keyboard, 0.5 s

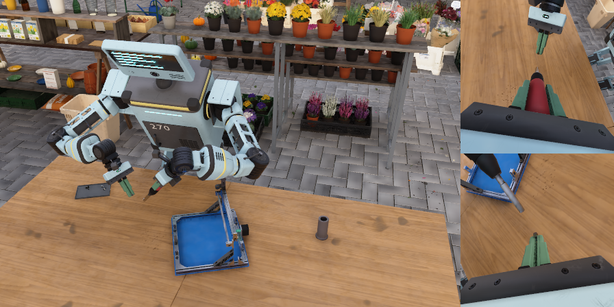R -429 1110 1487, 46 82 -33, -75 16 -65, 3. L -286 996 1390, -53 76 37, 58 1 81, 31. Base. Camera 1190, -1 53 85, 100 2 0

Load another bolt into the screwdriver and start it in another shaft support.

R> d33 f13 s21 k8 q11 j2 x3 L> x31
